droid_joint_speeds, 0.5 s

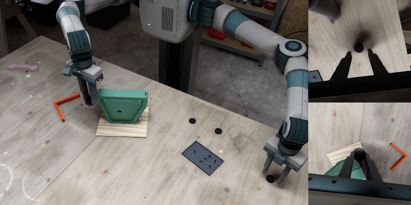R joints 101 1 -91 54 -81 96 -126, 721 38 217, 0 0 -100, 0 -100 0, 31. L joints 93 72 -104 59 -83 80 151, 552 749 43, 0 0 -100, 26 97 0, 50. Torso joints 604. Base. Camera 1268 665 976, -61 -37 -70, -53 85 0

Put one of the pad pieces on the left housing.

[-0.02, -0.01, -0.01, -0.01, -0.01, -0.02, 0.00, 1.00, 0.00, 0.00, 0.00, 0.00, 0.00, 0.00, 0.00, 0.61, 0.000, 0.000, 0.000, 0.000]
